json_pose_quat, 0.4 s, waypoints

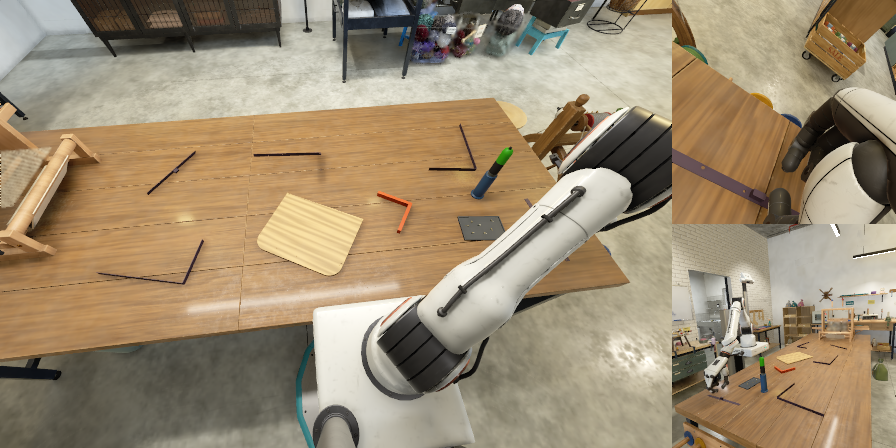R 388 -640 58, 0 0 -100, -4 -100 0, 9, tips 24 44 155, 25 89 157, 9 62 105, -14 57 93, -30 56 84. Base. Camera 10 146 789, 53 -6 -85, -12 -99 0
{"arm": {"position": [0.388, -0.640, 0.058], "rotation": [0.002, -1.000, 0.020, 0.001], "gripper": 0.009, "thumb": [0.024, 0.044, 0.155], "index": [0.025, 0.089, 0.157], "middle": [0.009, 0.062, 0.105], "ring": [-0.014, 0.057, 0.093], "little": [-0.030, 0.056, 0.084]}, "base": [0.000, 0.000, 0.000]}

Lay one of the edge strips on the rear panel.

{"arm": {"position": [0.390, -0.639, 0.002], "rotation": [-0.001, -1.000, 0.019, 0.000], "index": [0.025, 0.088, 0.157], "ring": [-0.014, 0.057, 0.094]}}
